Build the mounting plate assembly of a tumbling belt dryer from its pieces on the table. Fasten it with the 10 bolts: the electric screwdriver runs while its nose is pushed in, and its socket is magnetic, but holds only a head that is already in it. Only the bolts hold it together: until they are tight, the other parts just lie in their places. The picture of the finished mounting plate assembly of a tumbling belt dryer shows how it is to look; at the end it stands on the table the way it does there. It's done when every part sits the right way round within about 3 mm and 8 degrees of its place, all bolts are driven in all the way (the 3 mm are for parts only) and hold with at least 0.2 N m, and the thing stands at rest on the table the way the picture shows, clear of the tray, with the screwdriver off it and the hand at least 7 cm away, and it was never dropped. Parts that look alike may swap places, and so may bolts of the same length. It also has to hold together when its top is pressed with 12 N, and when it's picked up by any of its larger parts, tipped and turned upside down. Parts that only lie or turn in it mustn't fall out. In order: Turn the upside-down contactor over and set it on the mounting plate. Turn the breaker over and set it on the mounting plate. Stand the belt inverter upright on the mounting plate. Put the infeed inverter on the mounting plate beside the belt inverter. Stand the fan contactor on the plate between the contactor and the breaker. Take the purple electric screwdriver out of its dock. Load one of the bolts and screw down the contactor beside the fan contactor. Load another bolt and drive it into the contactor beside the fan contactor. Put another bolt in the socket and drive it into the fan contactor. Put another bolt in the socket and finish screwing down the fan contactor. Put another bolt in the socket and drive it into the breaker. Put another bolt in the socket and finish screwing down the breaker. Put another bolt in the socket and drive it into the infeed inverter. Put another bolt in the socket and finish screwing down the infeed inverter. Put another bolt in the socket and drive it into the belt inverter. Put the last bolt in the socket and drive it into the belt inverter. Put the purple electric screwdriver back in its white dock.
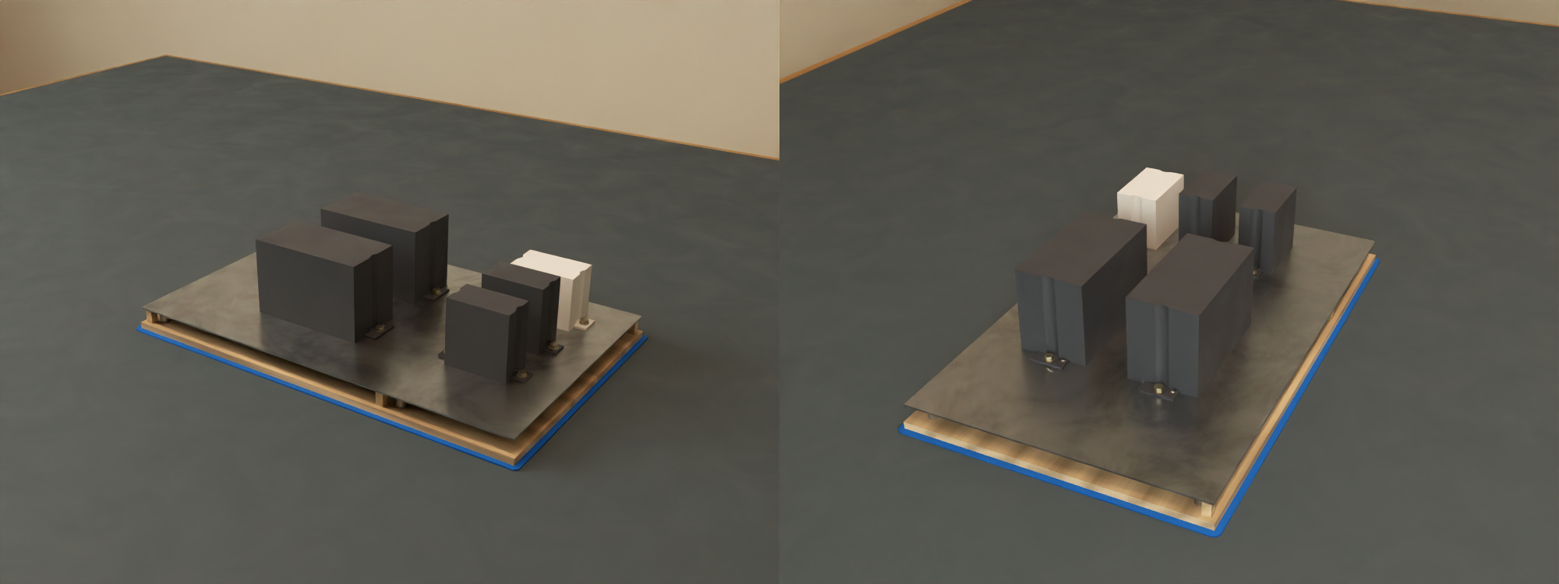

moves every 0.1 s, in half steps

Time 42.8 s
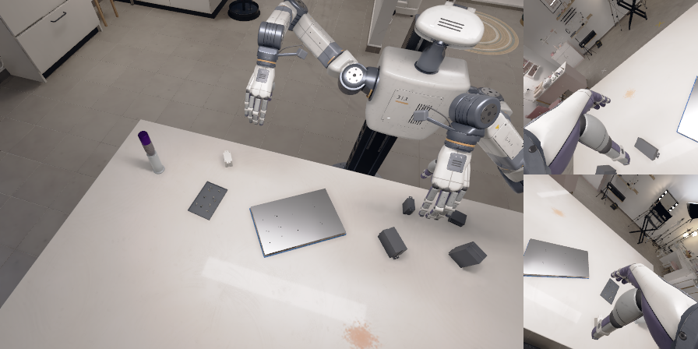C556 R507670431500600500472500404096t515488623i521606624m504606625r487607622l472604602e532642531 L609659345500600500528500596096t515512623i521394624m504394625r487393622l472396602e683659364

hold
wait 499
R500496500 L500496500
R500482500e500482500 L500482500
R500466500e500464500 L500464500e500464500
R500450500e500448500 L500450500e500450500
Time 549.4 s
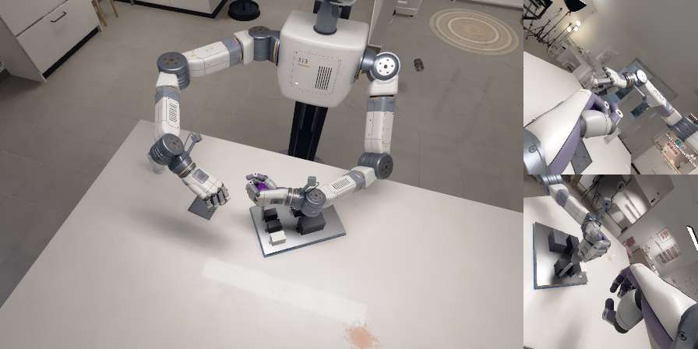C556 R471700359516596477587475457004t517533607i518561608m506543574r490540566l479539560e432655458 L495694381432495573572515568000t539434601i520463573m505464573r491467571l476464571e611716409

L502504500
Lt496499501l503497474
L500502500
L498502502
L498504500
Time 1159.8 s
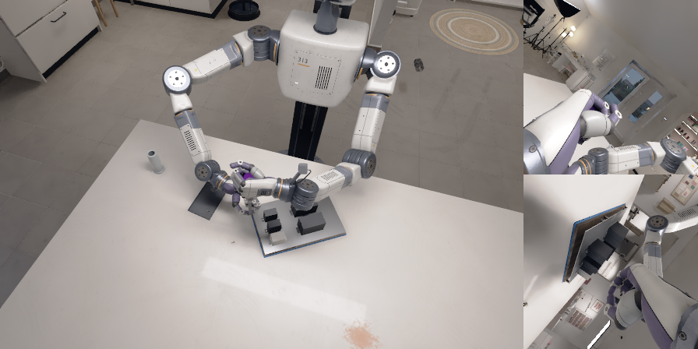C556 R497725361530514406595509531000t518541606i520553608m506544564r490543557l479541552e432667459 L484671375431498573571519568000t537435602i520464571m505466571r491471569l479472568e593709406

R500502502l500500499
hold
Rt501506497 Lt497495497m500492485
R500500500
hold
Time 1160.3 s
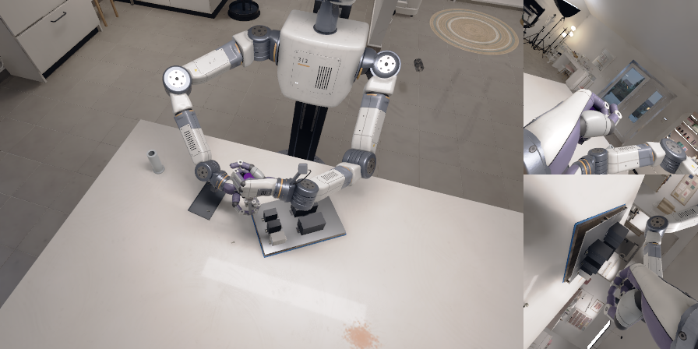C556 R497725361530514406595509531000t518541606i520553608m507544563r490543556l478541551e432667459 L484671375431498573571519568000t537435602i520464571m505466571r491471569l479472568e593709406

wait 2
Rm500501499
hold
R500496500
R500494500
hold
R500498502 Lr498487480
Lt498495497
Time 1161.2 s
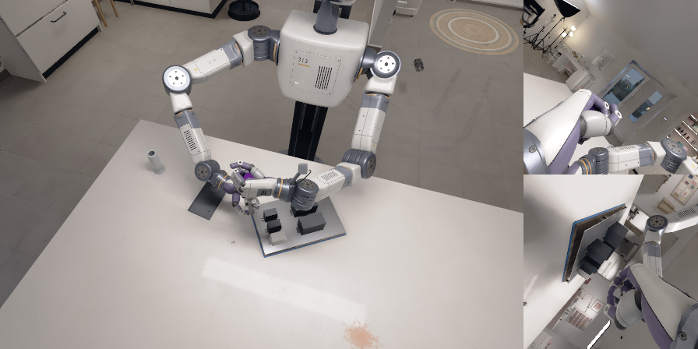C556 R497725361530514406595509531000t518541606i520553608m506545562r490543556l478541551e432667459 L484671375431498573571519568000t537435602i520464571m505466571r491471569l479472568e593709406

Ll499487478
R500502500
R500504500
hold
hold
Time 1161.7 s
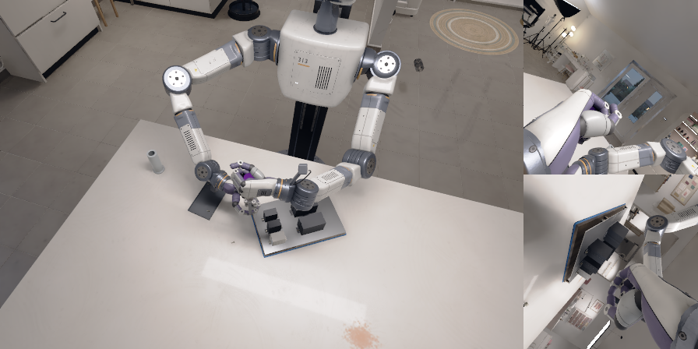C556 R497725361530514406595509531000t517541606i520553608m506545562r490543556l478541551e432667459 L484671375431497573571519568000t537435602i520464571m505466571r491471569l479472568e593709406

hold
hold
Ri500494496
hold
hold
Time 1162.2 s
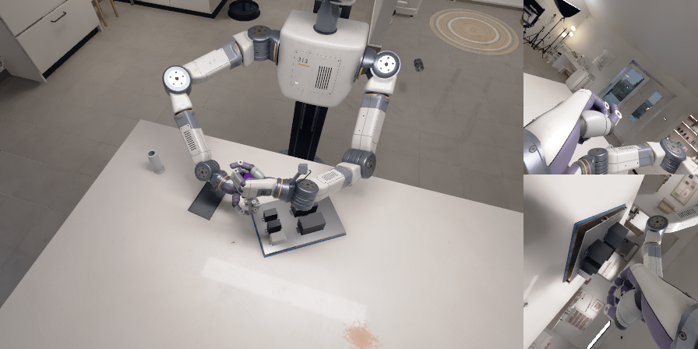C556 R497725361530514406595509531000t517541606i519553608m507545562r490543556l478541551e432667459 L484671375431497573571519568000t537435602i520464571m505466571r491471569l479472568e593709406

Lt497496497l498487479
hold
hold
hold
hold
hold
Lr498487481
hold
hold
hold
hold
hold
hold
Lr499487481
hold
Lt497497499
hold
hold
hold
hold
hold
Lt498496498
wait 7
Rt501505498
Rt501502499i501497498
Rt500499500i500501500
Rt500497500i500503500
Rt500495500i499505500
